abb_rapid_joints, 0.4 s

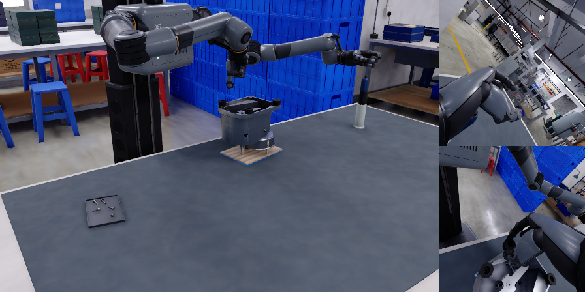R joints 71 51 -59 119 113 -73 -32, 395 24 256, -12 -9 -99, -40 92 -3, 11, tips 18 27 123, 25 65 125, 6 45 63, -14 43 56. L joints 25 49 14 62 109 -37 22, 722 533 304, 66 -75 0, -75 -66 0, 27, tips 17 -17 124, 26 -76 125, 6 -44 74, -13 -40 67. Torso joints 656. Base. Camera 1235 -1138 613, -56 73 -39, 79 61 0
T_ROB_R: MoveAbsJ [70.9,50.7,-58.7,119.0,113.4,-72.6,-32.1], vmax, fine, tool0;
T_ROB_R: g_MoveTo 11.3;
T_ROB_R: Set_thumb [17.5,27.2,123.3];
T_ROB_R: Set_index [25.1,64.9,124.6];
T_ROB_R: Set_middle [5.6,45.0,63.3];
T_ROB_R: Set_ring [-13.6,43.2,56.0];
T_ROB_L: MoveAbsJ [25.2,49.2,14.2,61.8,108.8,-36.9,22.4], vmax, fine, tool0;
T_ROB_L: g_MoveTo 27.2;
T_ROB_L: Set_thumb [16.5,-16.5,123.5];
T_ROB_L: Set_index [26.2,-76.3,125.3];
T_ROB_L: Set_middle [5.6,-44.1,74.4];
T_ROB_L: Set_ring [-13.1,-40.2,66.6];
Set_torso [655.9];
Set_base [0.0,0.0,0.0];

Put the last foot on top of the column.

T_ROB_R: MoveAbsJ [75.2,37.5,-64.3,107.7,104.7,-66.4,-23.8], vmax, fine, tool0;
T_ROB_R: g_MoveTo 0.0;
T_ROB_R: Set_thumb [19.7,39.9,120.0];
T_ROB_R: Set_index [24.2,52.0,120.4];
T_ROB_R: Set_middle [5.6,45.1,63.2];
T_ROB_R: Set_ring [-13.4,43.3,56.0];
T_ROB_L: MoveAbsJ [25.1,49.1,14.3,61.8,108.8,-37.0,22.2], vmax, fine, tool0;
T_ROB_L: Set_thumb [16.6,-17.3,123.5];
T_ROB_L: Set_index [26.4,-76.3,125.3];
T_ROB_L: Set_middle [5.6,-44.2,74.2];
T_ROB_L: Set_ring [-13.2,-40.3,66.2];
Set_torso [657.2];
